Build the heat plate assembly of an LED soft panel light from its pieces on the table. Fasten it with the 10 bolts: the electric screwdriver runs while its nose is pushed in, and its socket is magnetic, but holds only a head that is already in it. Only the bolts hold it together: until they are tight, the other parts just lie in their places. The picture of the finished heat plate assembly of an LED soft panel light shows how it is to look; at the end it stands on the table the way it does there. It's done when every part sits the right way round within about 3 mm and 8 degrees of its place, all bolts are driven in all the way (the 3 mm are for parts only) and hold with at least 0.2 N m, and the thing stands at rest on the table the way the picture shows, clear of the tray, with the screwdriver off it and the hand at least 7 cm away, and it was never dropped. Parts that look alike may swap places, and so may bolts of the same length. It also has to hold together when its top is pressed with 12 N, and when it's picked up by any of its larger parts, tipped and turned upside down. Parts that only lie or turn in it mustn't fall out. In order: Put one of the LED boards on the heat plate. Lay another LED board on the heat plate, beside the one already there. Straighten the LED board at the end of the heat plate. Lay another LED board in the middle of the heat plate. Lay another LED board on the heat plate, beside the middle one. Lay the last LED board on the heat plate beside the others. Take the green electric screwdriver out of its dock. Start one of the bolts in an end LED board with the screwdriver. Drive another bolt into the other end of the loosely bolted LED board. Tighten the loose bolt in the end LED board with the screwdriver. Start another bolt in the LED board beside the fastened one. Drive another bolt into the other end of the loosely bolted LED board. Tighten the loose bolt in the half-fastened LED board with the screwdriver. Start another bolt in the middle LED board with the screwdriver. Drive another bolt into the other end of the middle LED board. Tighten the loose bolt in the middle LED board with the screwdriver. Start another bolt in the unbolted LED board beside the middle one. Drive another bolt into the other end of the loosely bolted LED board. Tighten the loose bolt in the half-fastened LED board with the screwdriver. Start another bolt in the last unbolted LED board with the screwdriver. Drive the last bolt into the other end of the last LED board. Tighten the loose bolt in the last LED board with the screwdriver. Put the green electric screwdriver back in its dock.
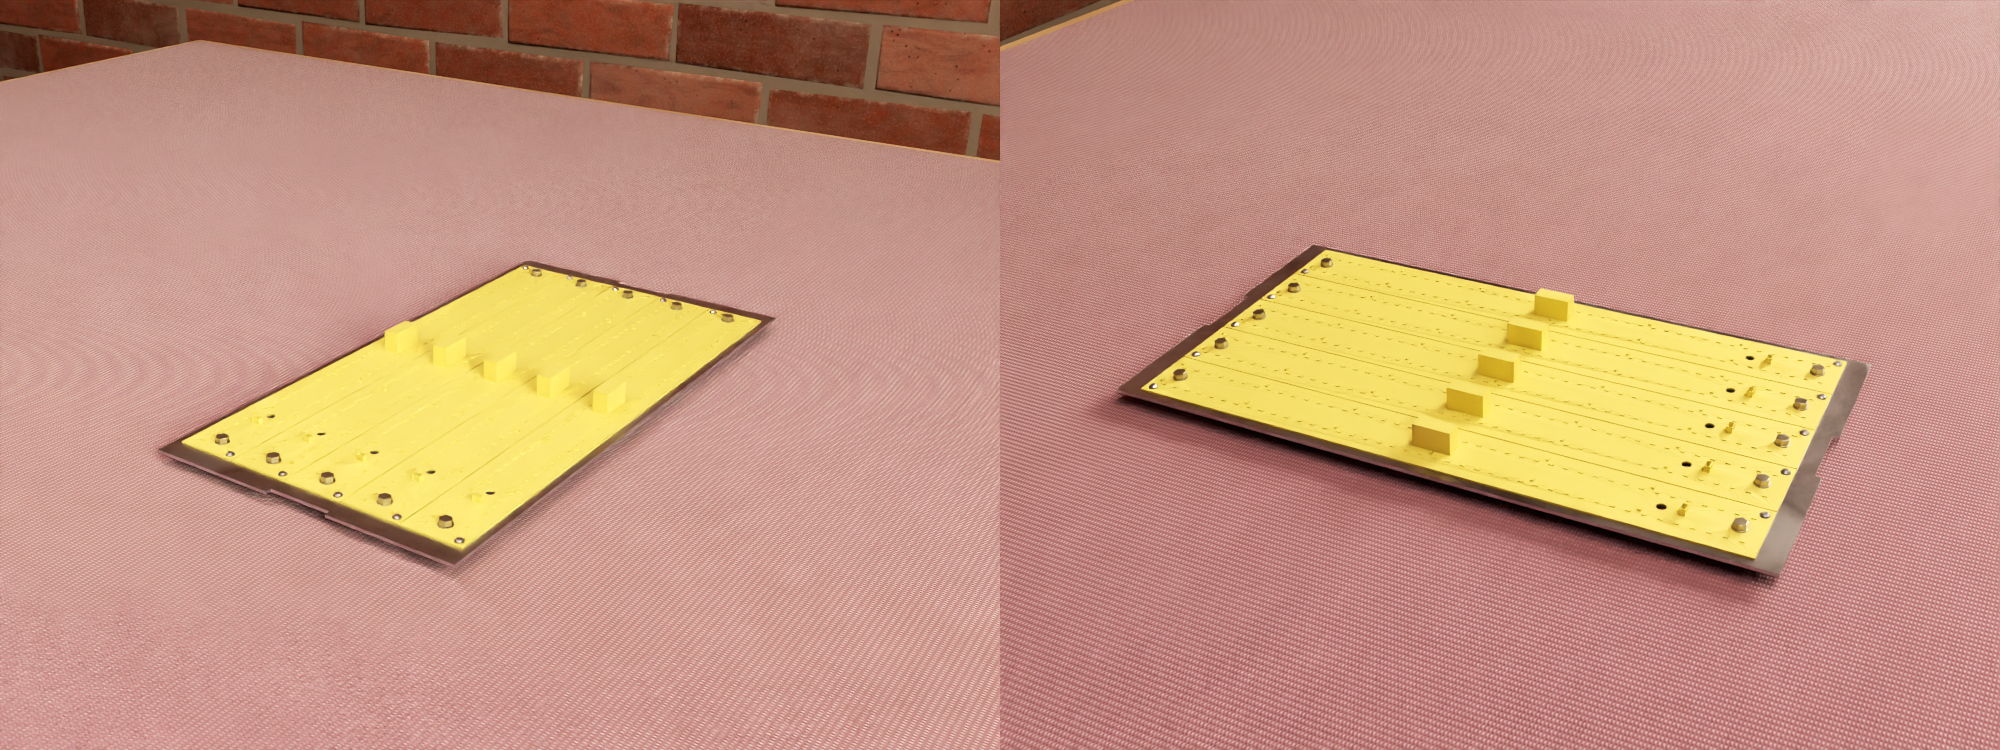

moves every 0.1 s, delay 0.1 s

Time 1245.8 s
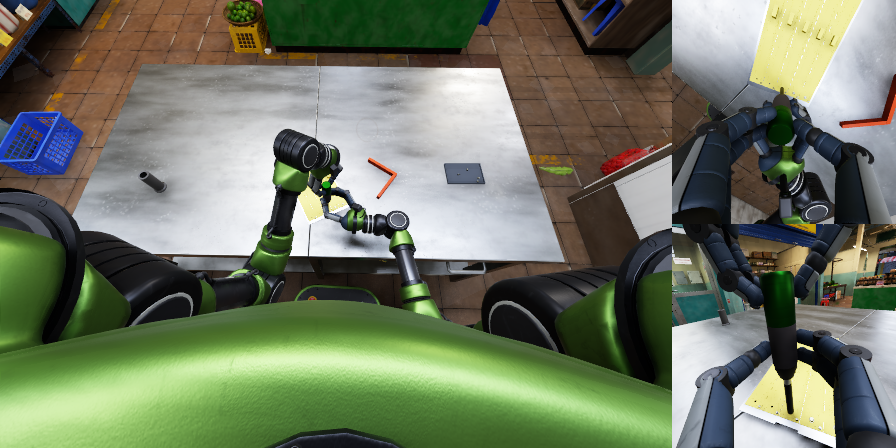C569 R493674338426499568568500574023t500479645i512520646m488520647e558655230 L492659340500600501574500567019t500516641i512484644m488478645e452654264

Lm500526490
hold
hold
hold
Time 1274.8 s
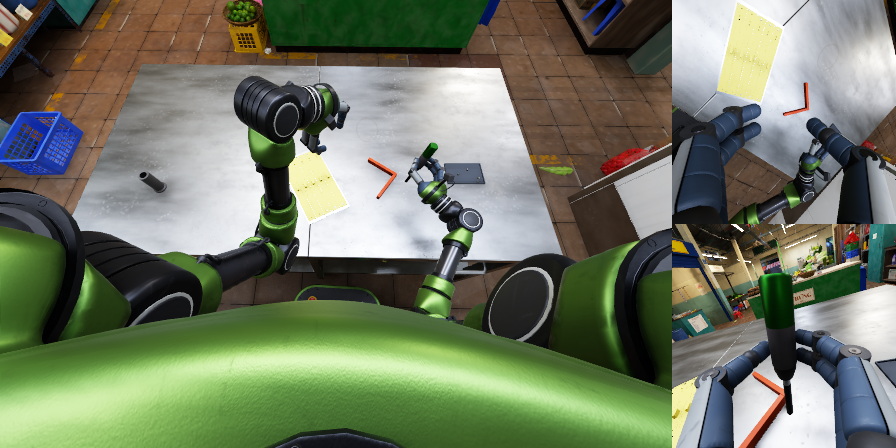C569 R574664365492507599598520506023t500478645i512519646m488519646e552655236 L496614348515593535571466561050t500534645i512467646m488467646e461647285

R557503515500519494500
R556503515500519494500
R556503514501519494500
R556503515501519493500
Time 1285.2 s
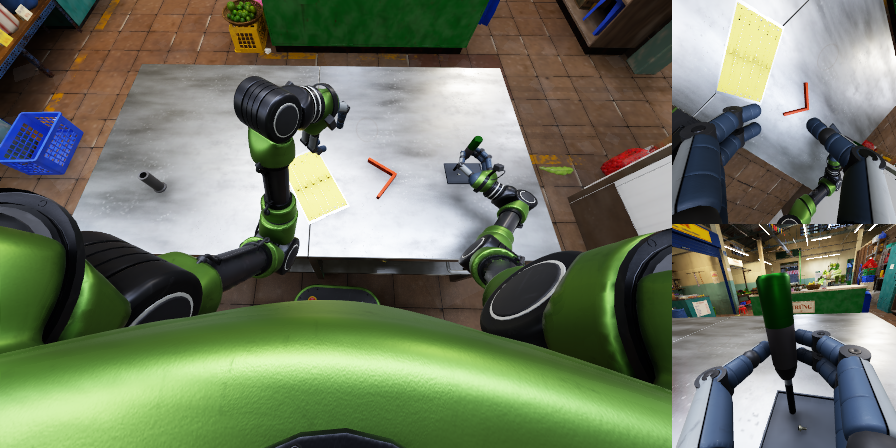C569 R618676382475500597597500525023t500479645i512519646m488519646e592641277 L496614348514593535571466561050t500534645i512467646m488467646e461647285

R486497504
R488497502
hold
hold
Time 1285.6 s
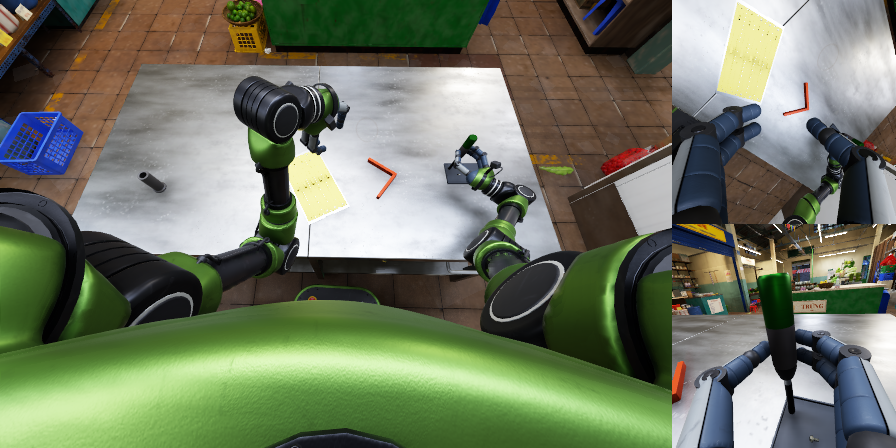C570 R614675384469500595595500531023t500479645i512519646m488519646e593638280 L495614348514593535571466561050t500534645i512467646m488467646e461647285

hold
R499496500
R499494499
R499491499
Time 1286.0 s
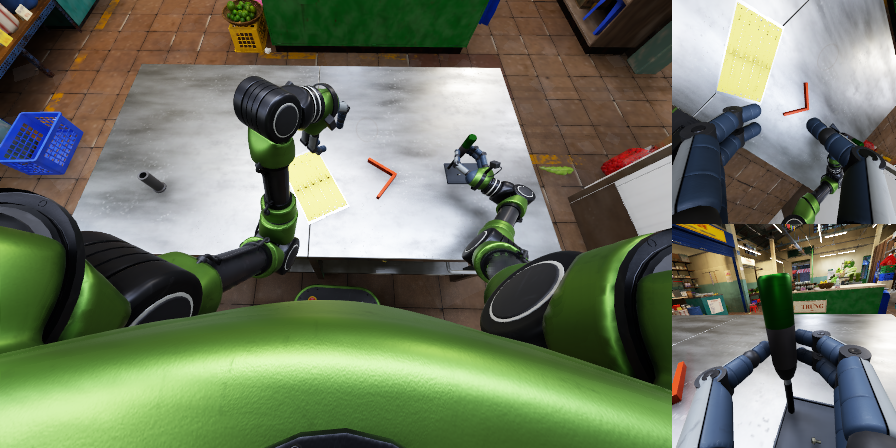C570 R614675384469500595595500531023t500479645i512519646m488519646e593639280 L496614348514593535571466561050t500534645i512467646m488467646e461647285

R499489499
R499488499
R499487499i500484495
R499489499
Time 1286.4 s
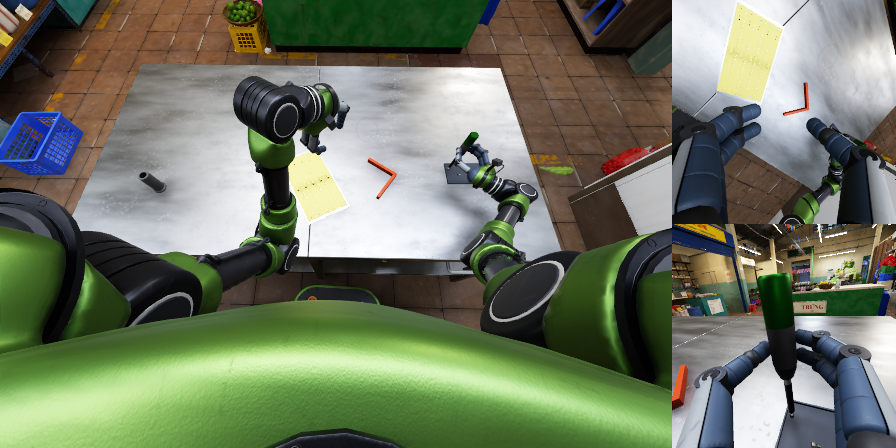C570 R614672384469500595595500531023t500479645i512519646m488519646e592640279 L496614348514593535571466561050t500534645i512467646m488467646e461647285

hold
hold
hold
hold
hold
hold
Ri500483494
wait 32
Ri500483493
hold
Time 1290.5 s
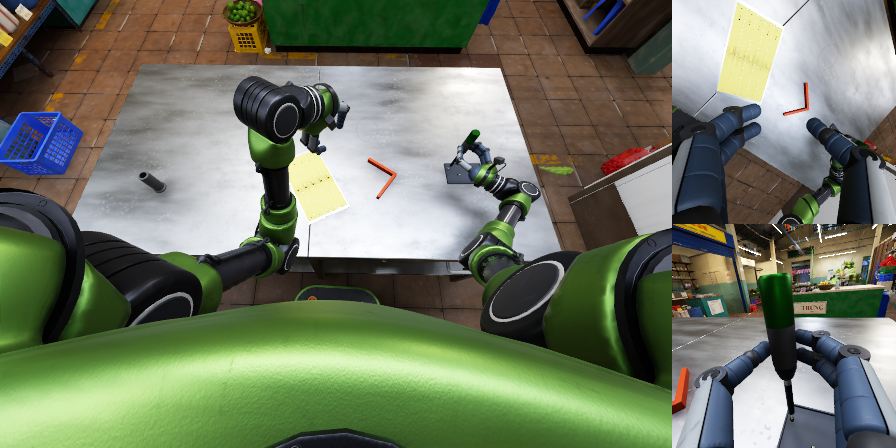C570 R614670384469500595595500531023t500479645i512519646m488519646e591641278 L496614348514593535571466561050t500534645i512467646m488467646e461647285

hold
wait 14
Rm500483493
hold
hold
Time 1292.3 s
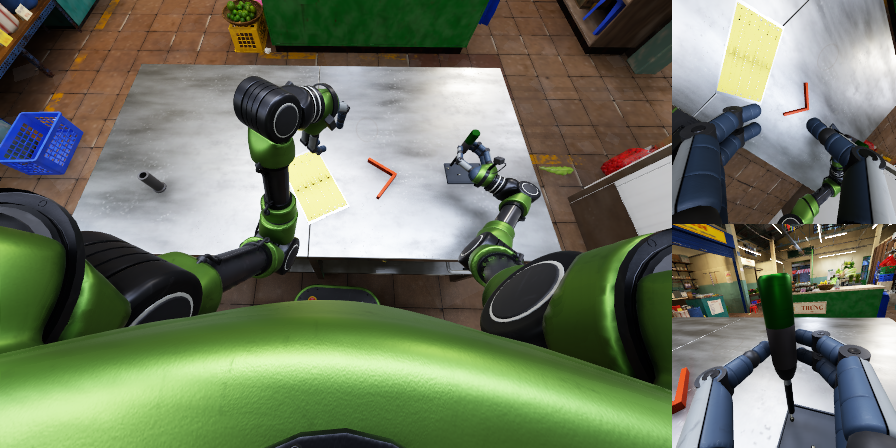C570 R614670384469500595595500531023t500479645i512519646m488519646e591641278 L496614348514593535571466561050t500534645i512467646m488467646e461647285

hold
Rm500483494
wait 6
R498495499500500499500
R496489497500499497500
R492486496501498493500
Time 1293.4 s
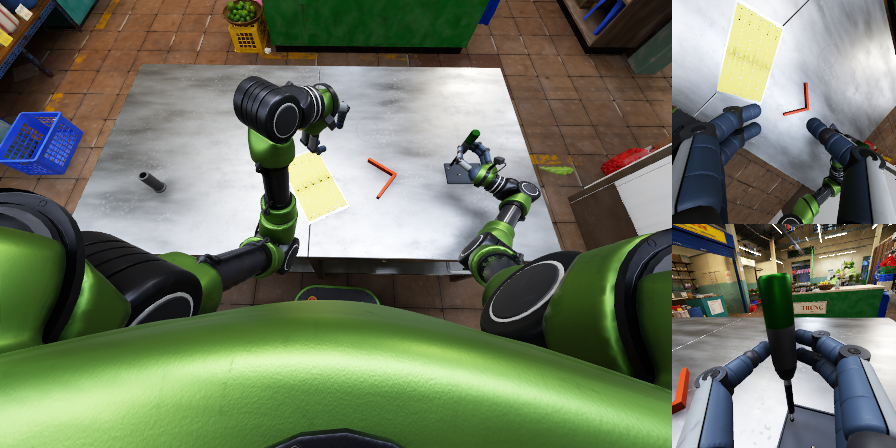C570 R614670384469500595595500531023t500479645i512519646m488519646e591641278 L496614348514593535571466561050t500534645i512467646m488467646e461647285

R487490495503497488500
R482496494505495483500
R480501493505494480500
R479503493505493478500
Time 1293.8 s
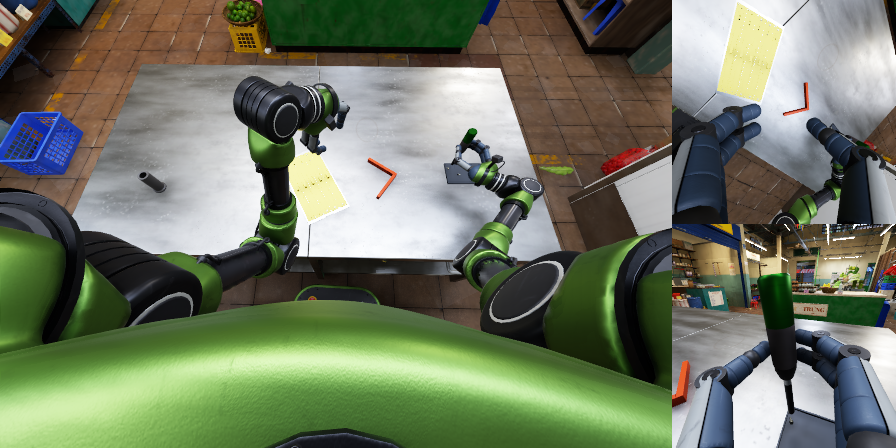C570 R610667383466502594593488534023t500479645i512519646m488519646e587643275 L496614348514593535571466561050t500534645i512467646m488467646e461647285

R480505492505492478500
R481506491506491478500
R482507490506490479500
R484508489506490479500
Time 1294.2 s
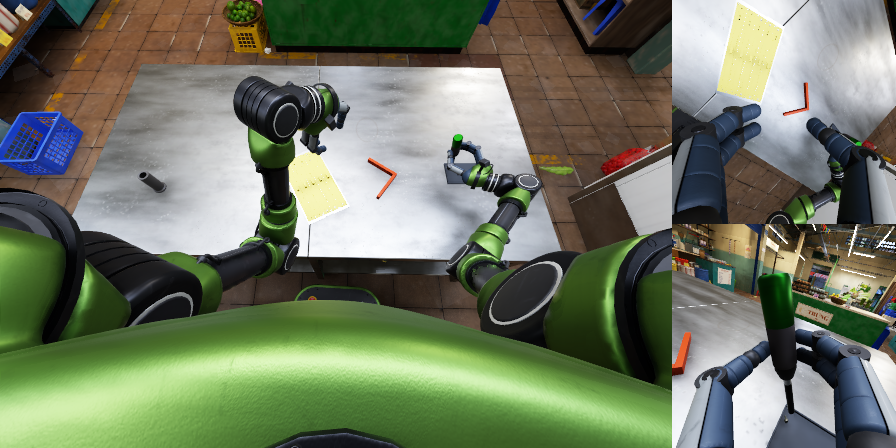C570 R604669380459506591583463540023t500479645i512519646m488519646e584645273 L496614348514593535571466561050t500534645i512467646m488467646e461647285

R486509488505490479500
R487510487505489479500
R488511487505488480500
R489511487505488480500
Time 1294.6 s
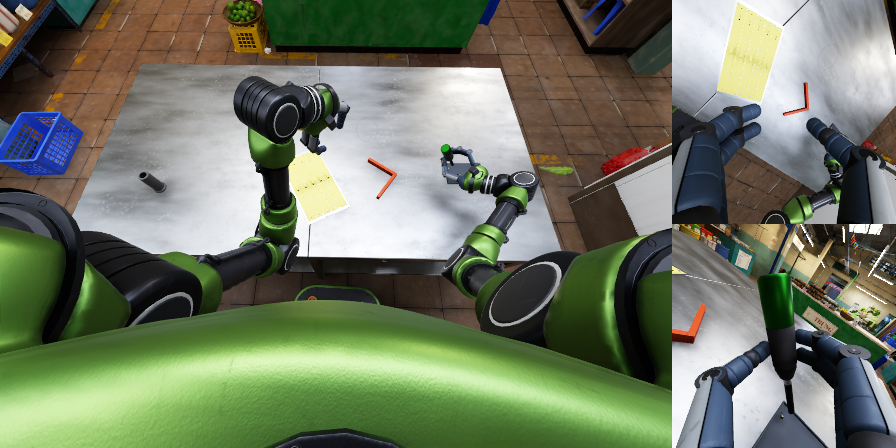C570 R599673376450511586566441546023t500479645i512519646m488519646e582647272 L496614348514593535571466561050t500534645i512467646m488467646e461647285

R491513487505487481500
R493513486505487481500
R495513486504486481500
R496513486504486481500
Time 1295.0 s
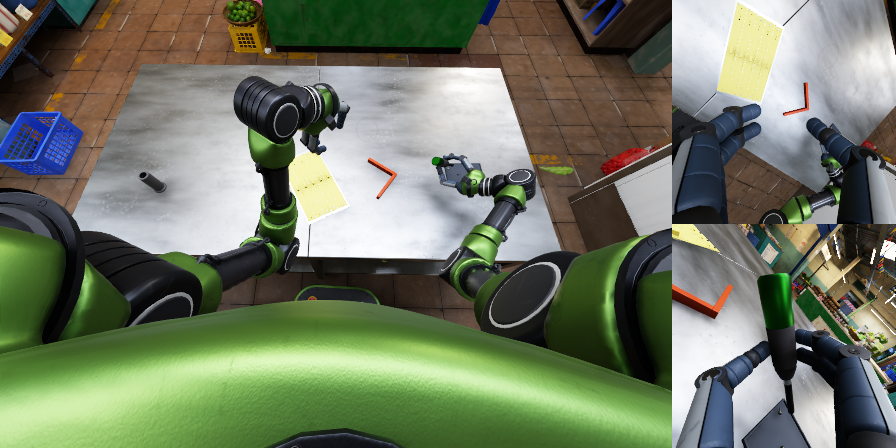C570 R595678372441518579543425550023t500479645i512518646m488519646e580647271 L496614348514593535571466561050t500534645i512467646m488467646e461647285

R497513487504486481500
R498513487504485482500
R500512488503485482500
R502512488503484482500
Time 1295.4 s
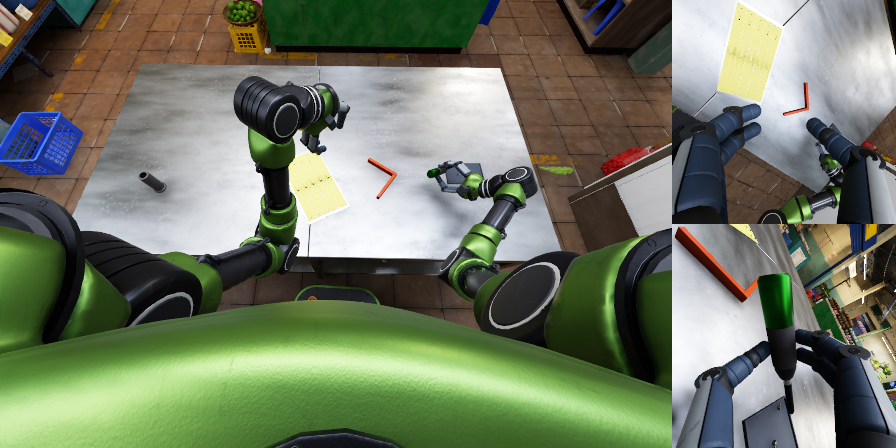C570 R594683367434529569517416551023t500479645i512518646m488519646e579648271 L496614348514593535571466561050t500534645i512467646m488467646e461647285

R504511488502484482500
R505510487502483482500
R506509487501483483500
R507509488501483483500
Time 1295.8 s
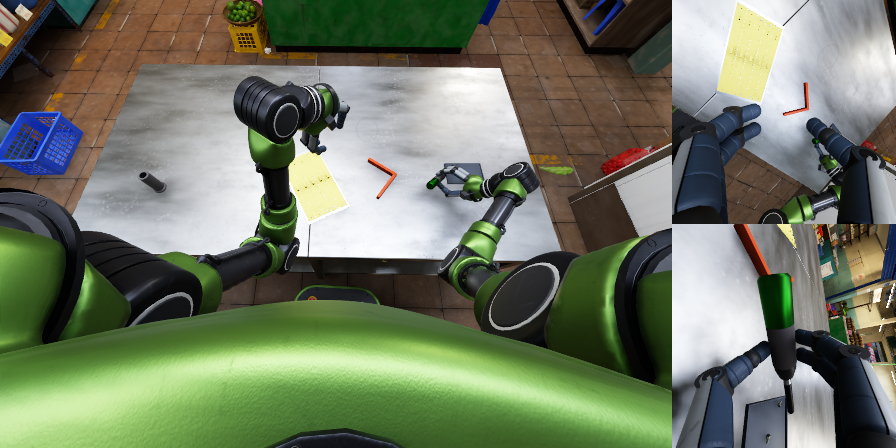C570 R596688363429541557489414549023t500478645i512518646m488519646e580647272 L496614348514593535571466561050t500534645i512467646m488467646e461647285

R509508489501483484500
R510507489500483484500
R512506489499482484500
R513506490499482484500
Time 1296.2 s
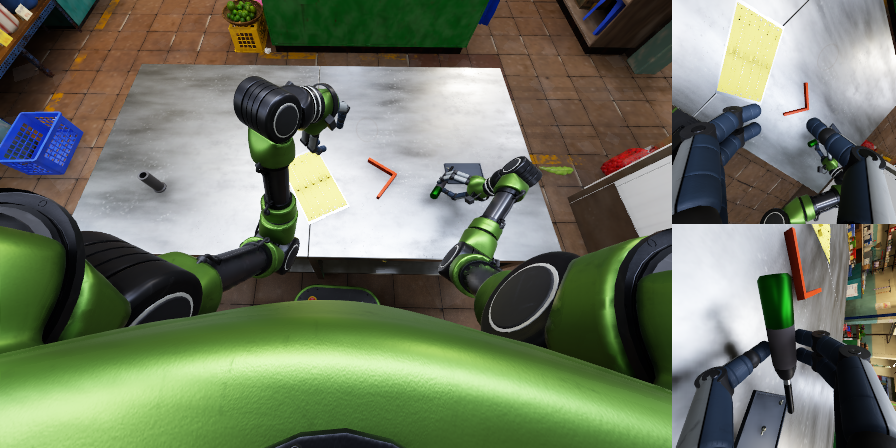C570 R598691360428553544466417544023t500478645i512518646m488519646e580646274 L496614348514593535571466561050t500534645i512467646m488467646e461647285

R514504491499482484500
R514503492498482484500
R515501493497482484500
R515501495497482484500
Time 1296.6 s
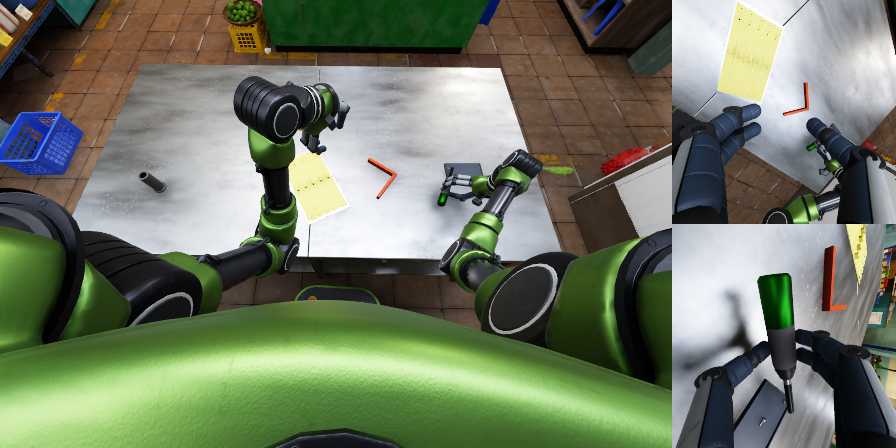C570 R604694356432568526440427534023t500478645i512518646m488519646e580645276 L496614348514593535571466561050t500534645i512467646m488467646e461647285

R515499496496482485500
R515497496496482485500
R514494498495482485500
R514493498494482485500
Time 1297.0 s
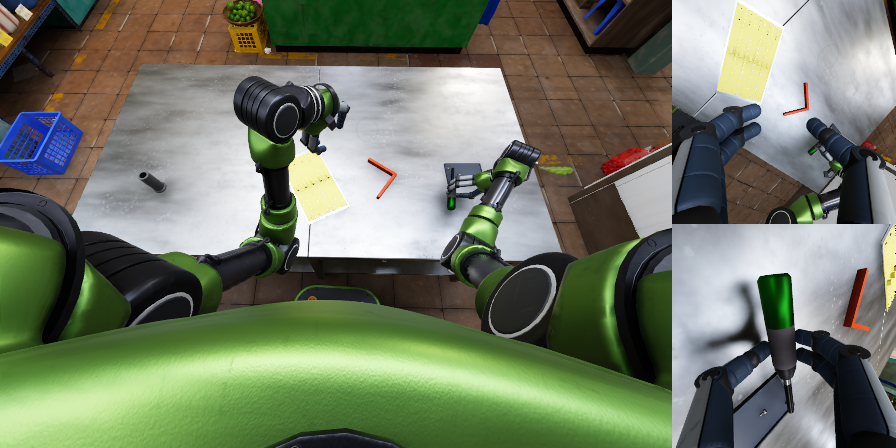C570 R609695354441580509422441522023t500478645i512518646m488519646e581643280 L496614348514593535571466561050t500534645i512467646m488467646e461647285

R515492500494482485500
R515491500493483486500
R514490501493483486500
R512488502492483486500
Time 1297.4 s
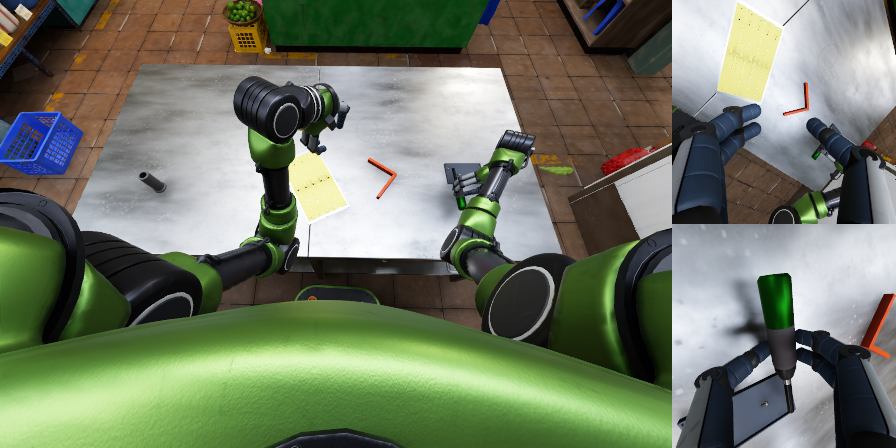C570 R614693353454589494411455509023t500479645i512518646m488519646e580642284 L496614348514593535571466561050t500534645i512467646m488467646e461647285

R512487503491483485500
R511487504490483485500
R510486505490484485500
R508486506490484486500
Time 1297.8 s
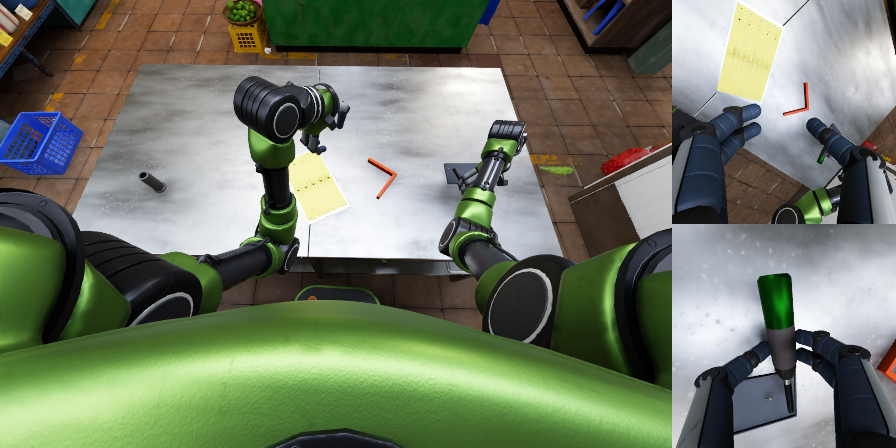C570 R619690354472593478405470494023t500479645i512518646m488519646e579639289 L496614348514593535571466561050t500534645i512467646m488467646e461647285

R506486507490486487500
R504487507490487488500
R503489507491489490500
R501495505493492492500
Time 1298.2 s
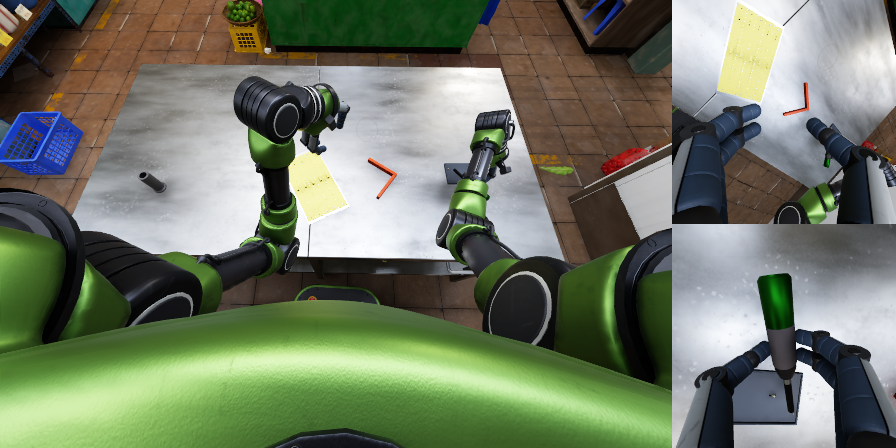C570 R623686356495592462403486478023t500479645i512518646m488519646e577637293 L496614348514593535571466561050t500534645i512467646m488467646e461647285

R500504502495495495500
R499509501
R499508500
hold
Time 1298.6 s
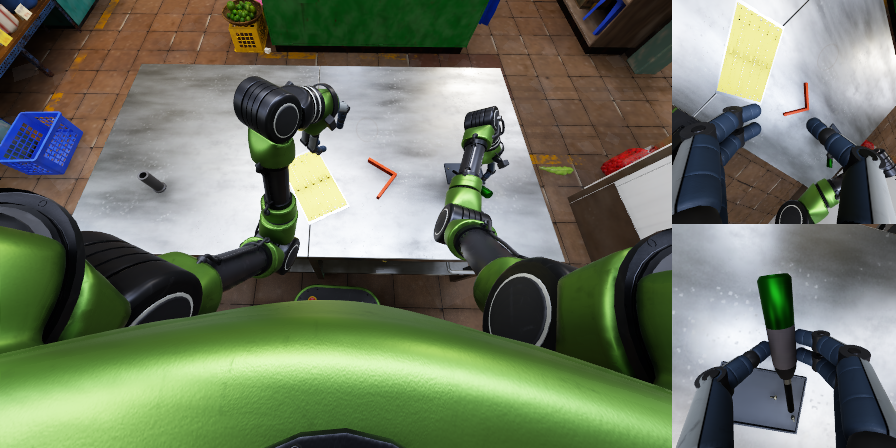C570 R624686357505589455405491472023t500479645i512518646m488519646e575636296 L496614348514593535571466561050t500534645i512467646m488467646e461647285

hold
hold
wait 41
R499499500501500500500
R497501503502500500500m500483493
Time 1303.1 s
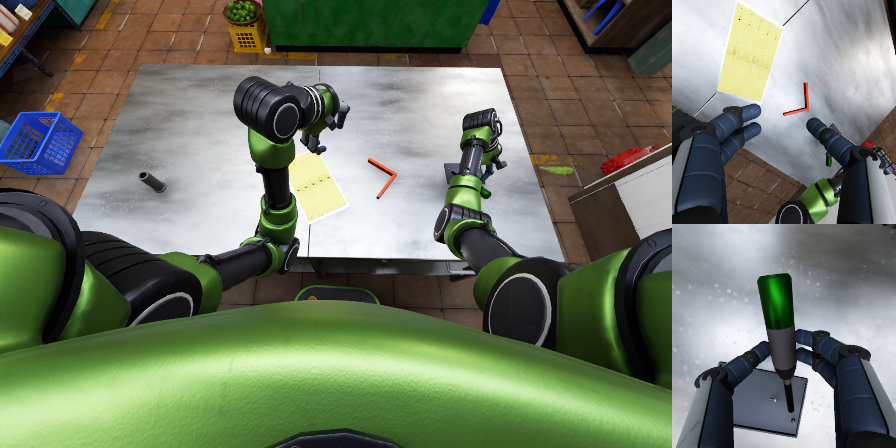C570 R624688358505589455405491472023t500479645i512518646m488519646e575636296 L496614348514593535571466561050t500534645i512467646m488467646e461647285

R495503506503500500500
R493505510
R492505512
R492503512
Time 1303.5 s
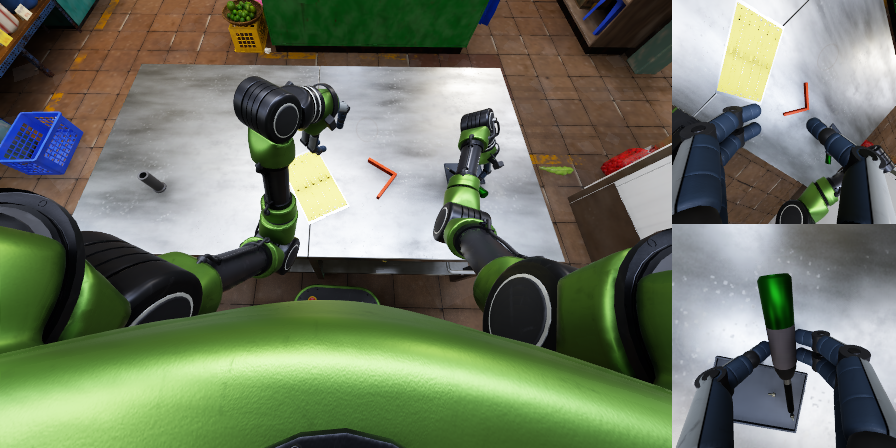C570 R623689360505590457405491471023t500479645i512518646m488519646e575635297 L496614348514593535571466561050t500534645i512467646m488467646e461647285

R493501510
R493499508
R494499506
R495498505
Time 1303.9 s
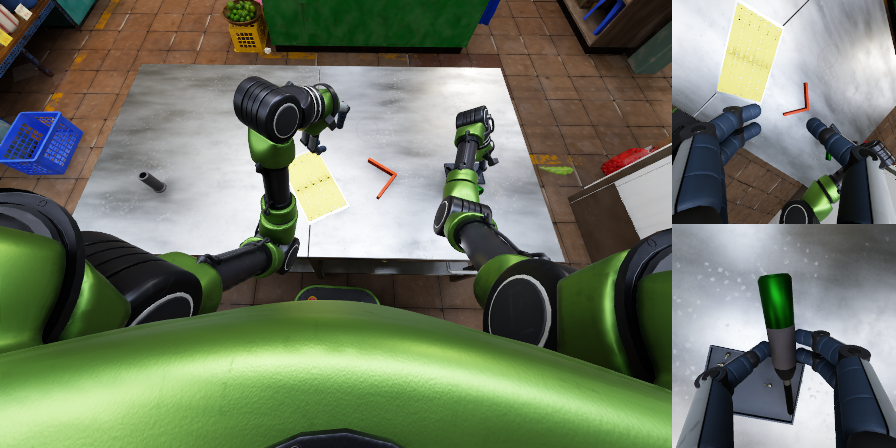C570 R621690364505590457405491471023t500478645i512519646m488519646e574633300 L496614348514593535571466561050t500534645i512467646m488467646e461647284

R497498504
Rm500484494
R498499501
hold
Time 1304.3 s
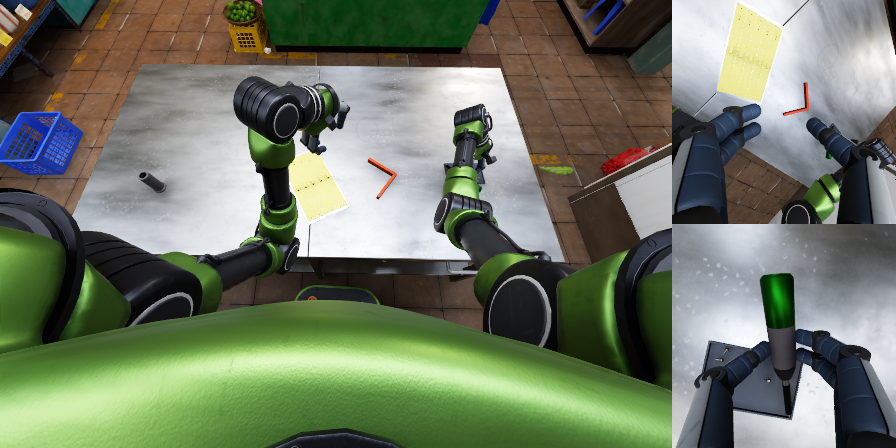C570 R620690365505590457405491472023t500478645i512519646m488518646e574632301 L496614348514593535571466561050t500534645i512467646m488467646e461647285

hold
hold
hold
hold
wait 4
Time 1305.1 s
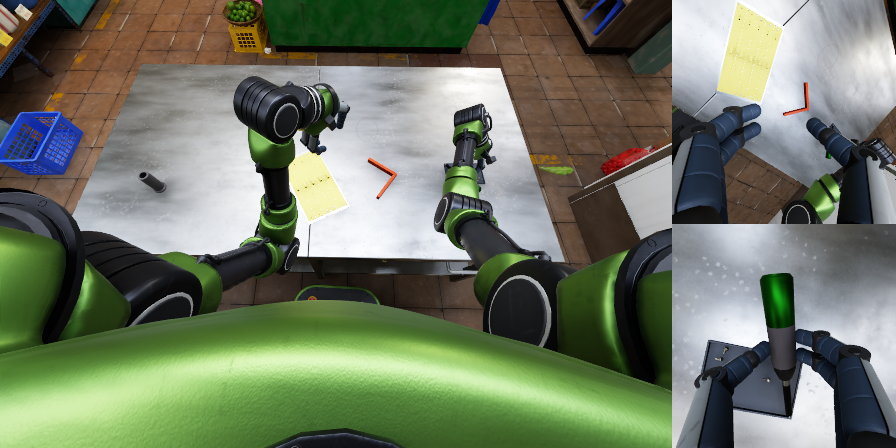C570 R620691365505590458405491472023t500478645i512519646m488518646e574632302 L496614348514593535571466561050t500534645i512467646m488467646e461647285

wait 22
R499499499500499500500
R500499499500498500500
hold
R499498500
R498499501501499500500
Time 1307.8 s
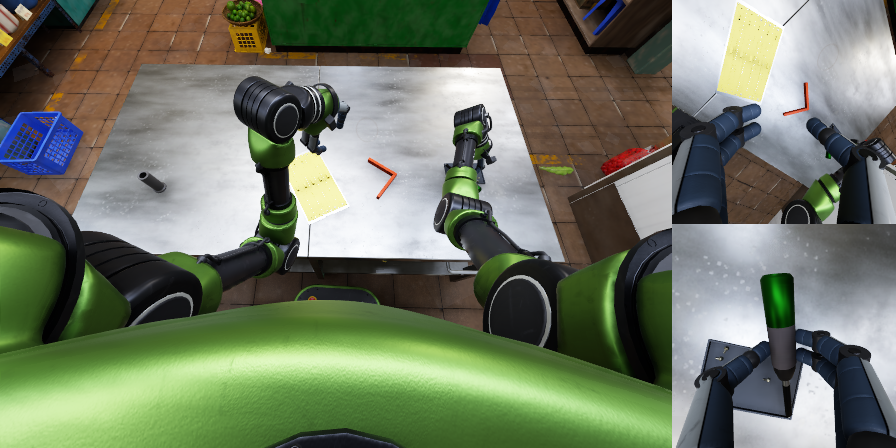C570 R620691365505590458405491470023t500478645i512519646m488518646e574632301 L496614348514593535571466561050t500534645i512467646m488467646e461647285

R498500502501499501500
R498501502502499501500
R499502502503499501500i500482493
R499503501504499501500
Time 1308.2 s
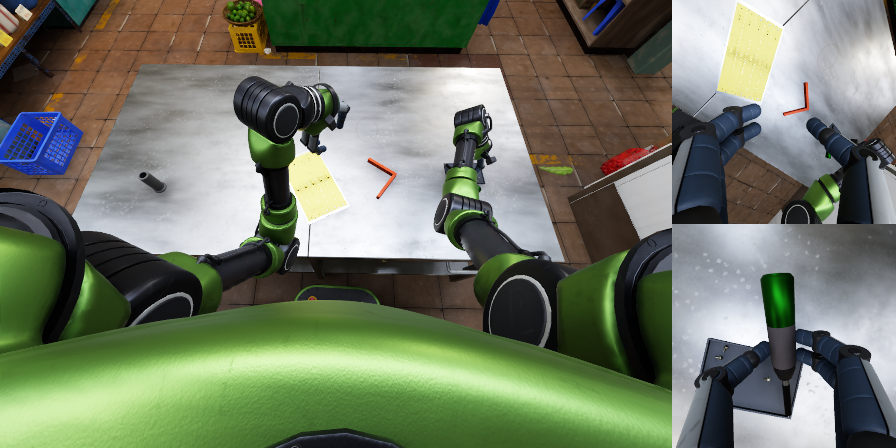C569 R620691366505591458405491470023t500478645i512519646m488518646e574632301 L496614348514593535571466561050t500534645i512467646m488467646e461647285

R499504500504499502500
R498504499504500502500
R498503499505500502500
R499502498505500502500
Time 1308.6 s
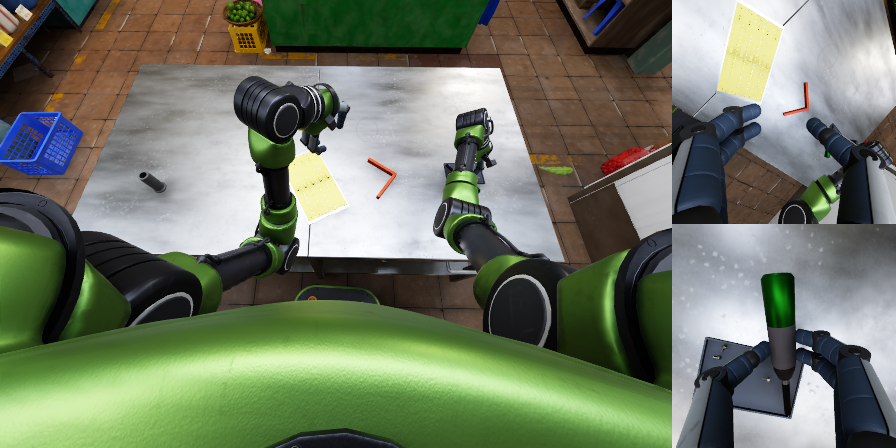C569 R620693366503593462405491469023t500478645i512519646m488518646e574634299 L496614348514593535571466561050t500534645i512467646m488467646e461647285

R499502499505499502500
R500502499504499502500
R499502499504499502500
R499502499504500501500
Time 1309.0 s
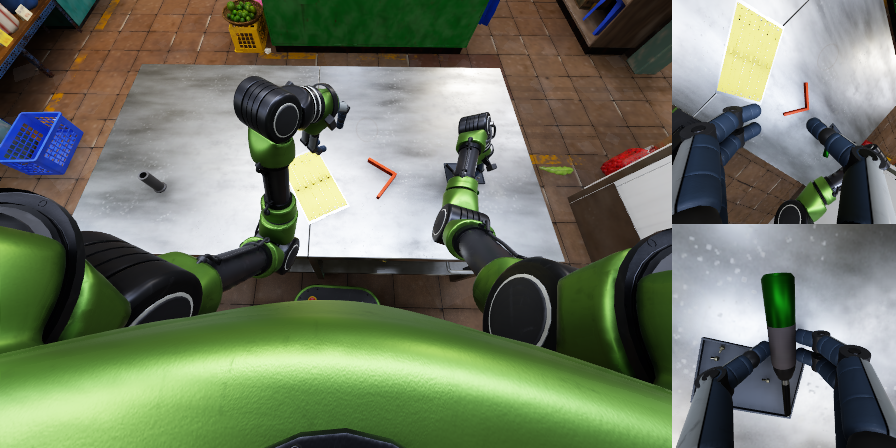C569 R620694365501595468406490469023t500478645i512519646m488518646e574636296 L496614348514593535571466561050t500534645i512467646m488467646e461647285

R499501499504500501500
R499500499
R499497498500499500500
R500494498497499499500
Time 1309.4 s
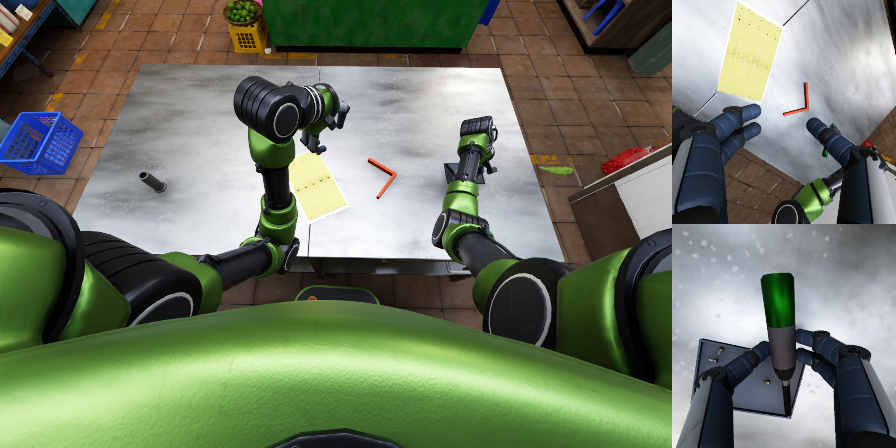C569 R621695364500596471406490469023t500478645i512519646m488518646e574638294 L496614348514593535571466561050t500534645i512467646m488467646e461647285

R501491497496500498500
R501488495494501498500
R500486493493501497500
R500484493492500497500
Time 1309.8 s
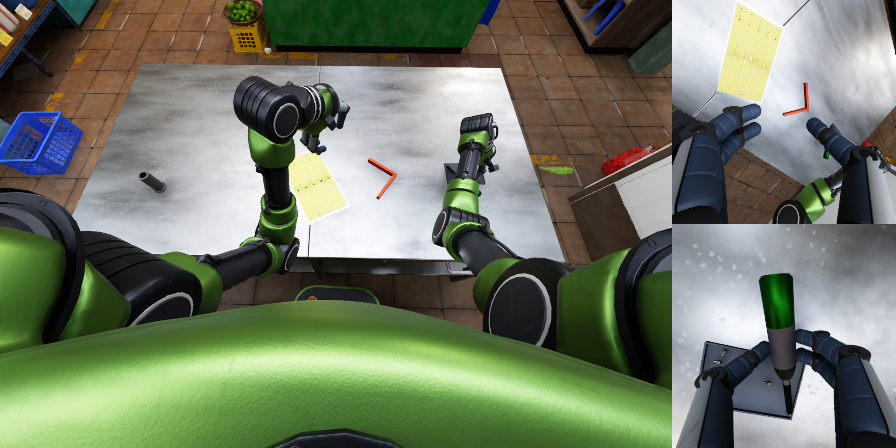C570 R621692363502594466405491469023t500479645i512519646m488519646e574637294 L496614348514593535571466561050t500534645i512467646m488467646e461647284

R500483493492500497500
R501485493494500498500
R501489493
hold
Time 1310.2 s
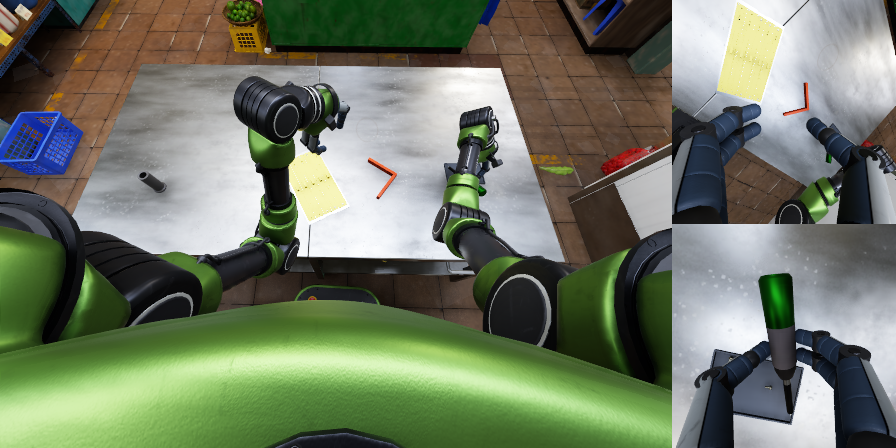C570 R622688361504591458405491470023t500479645i512519646m488519646e574635297 L496614348514593535571466561050t500534645i512467646m488467646e461647285

hold
hold
hold
hold
hold
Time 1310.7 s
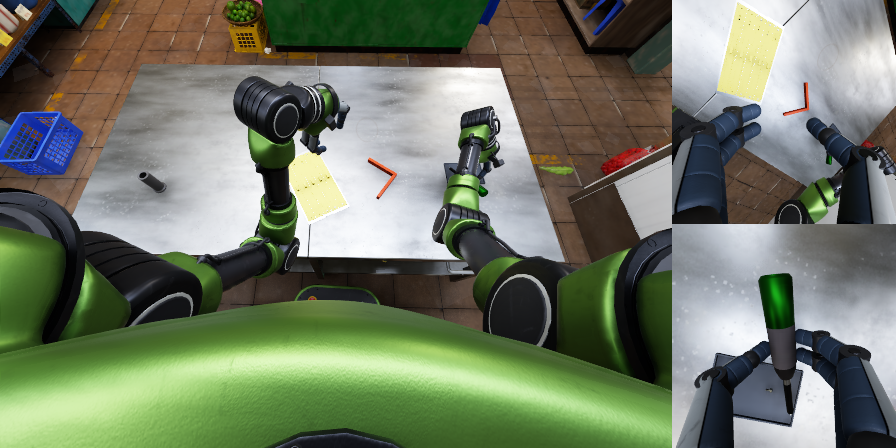C570 R622687360504591458405491470023t500479645i512519646m488519646e574636296 L496614348514593535571466561050t500534645i512467646m488467646e461647285

hold
hold
hold
hold
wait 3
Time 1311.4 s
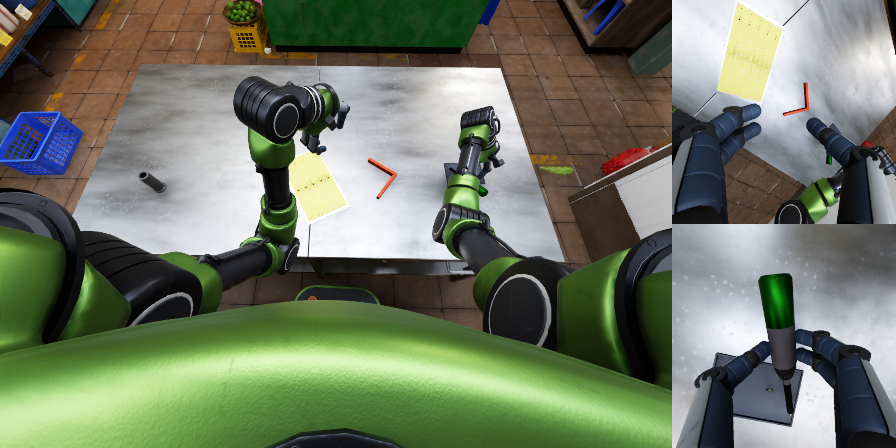C570 R622687360504591458405491470023t500479645i512519646m488519646e574636296 L496614348514593535571466561050t500534645i512467646m488467646e461647285

hold
hold
hold
hold
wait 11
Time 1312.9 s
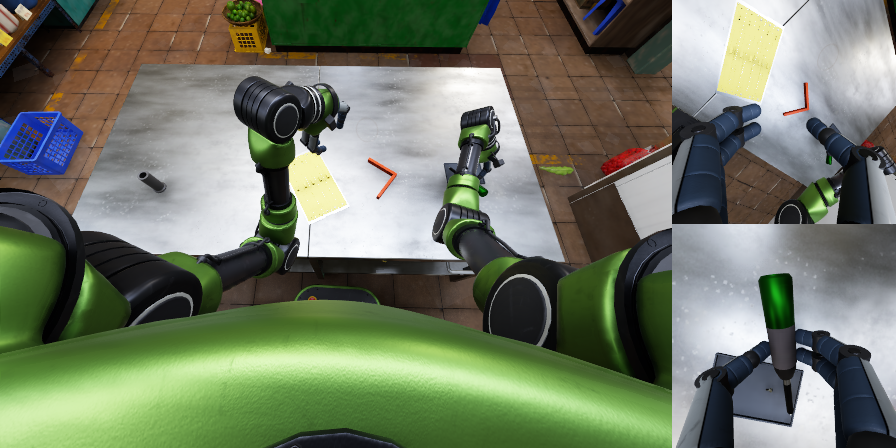C570 R622687360504591458405491470023t500479645i512519646m488519646e574636296 L496614348514593535571466561050t500534645i512467646m488467646e461647285

hold
hold
hold
hold
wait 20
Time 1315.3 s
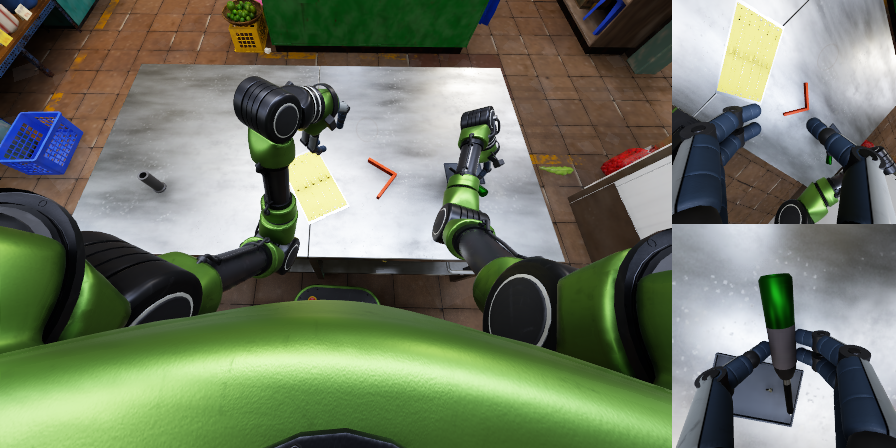C570 R622687360504591458405491470023t500479645i512519646m488519646e574636296 L496614348514593535571466561050t500534645i512467646m488467646e461647285

hold
hold
hold
hold
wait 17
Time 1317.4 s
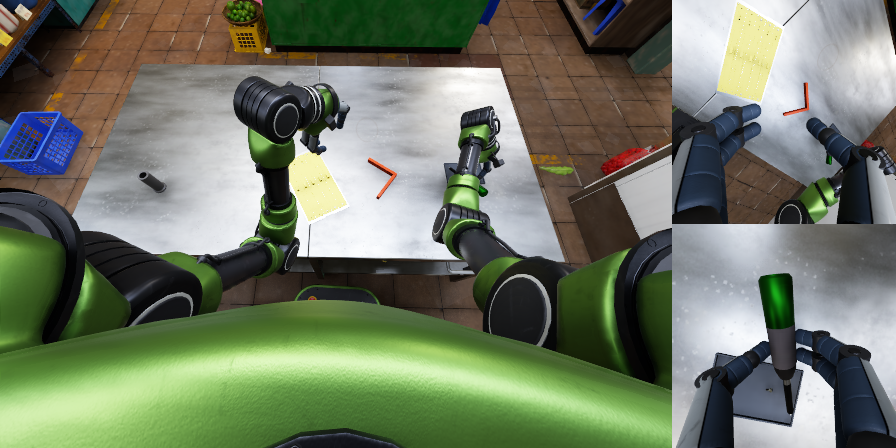C570 R622687360504591458405491470023t500479645i512519646m488519646e574636296 L496614348514593535571466561050t500534645i512467646m488467646e461647285

hold
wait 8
Ri500482492
hold
Rm500485495
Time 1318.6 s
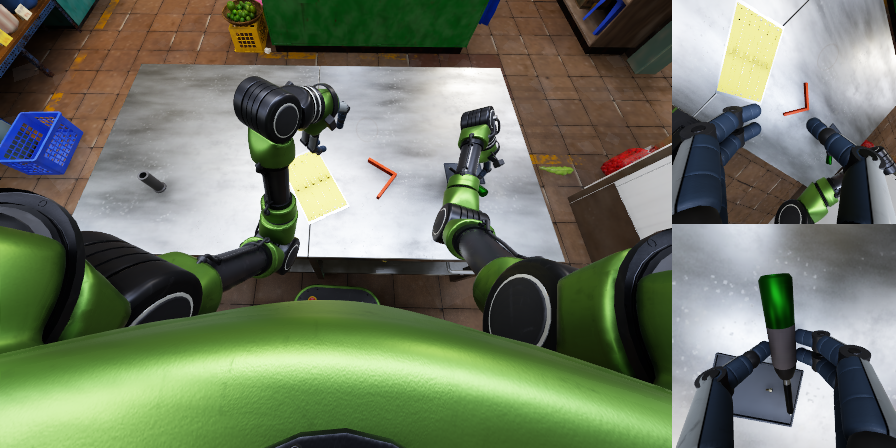C570 R622687360504591458405491470023t500479645i512519646m488519646e574636296 L496614348514593535571466561050t500534645i512467646m488467646e461647285

Ri500482493
hold
Rm500484494
R499495498
